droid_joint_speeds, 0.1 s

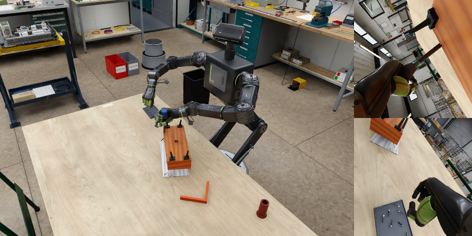R joints 30 66 -36 113 74 -55 -7, 450 -262 79, 4 3 -100, 75 66 5, 1, tips 18 35 106, 19 59 108, 7 43 74, -10 40 66, -21 39 60. L joints 90 44 -105 112 -3 -45 17, 607 114 215, 93 26 -27, -27 96 1, 0, tips 16 -43 124, 17 -53 123, 6 -42 79, -10 -38 76, -23 -36 73. Torso joints 367. Base. Camera 1194 1204 1103, -45 -69 -56, -84 54 2

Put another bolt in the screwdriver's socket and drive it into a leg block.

[-0.15, 0.05, 0.01, -0.25, 0.44, 0.20, -0.77, 0.98, 0.000, 0.000, 0.000, 0.000, 0.000, 0.000, 0.000, 0.000, 0.000, 0.000, 0.000, 0.000, 0.000, 0.000, 0.000, -0.15, 0.13, 0.17, -0.10, 0.07, 0.24, 0.30, 1.00, 0.000, 0.000, 0.000, 0.000, 0.000, 0.000, 0.000, 0.000, 0.000, 0.000, 0.000, 0.000, 0.000, 0.000, 0.000, -0.004, 0.000, 0.000, 0.00]
